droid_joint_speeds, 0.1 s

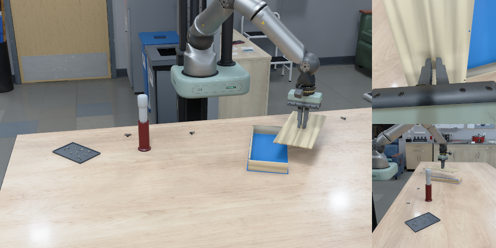R joints -5 51 33 89 -33 50 85, 561 260 91, 1 0 -100, -57 -82 0, 7. Torso joints 515. Base. Camera 2038 -454 771, -90 18 -39, 19 98 0

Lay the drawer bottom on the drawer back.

[0.38, -0.04, 0.10, 0.16, -0.11, -0.01, -0.80, 1.00, -0.001, 0.000, 0.000, 0.00]
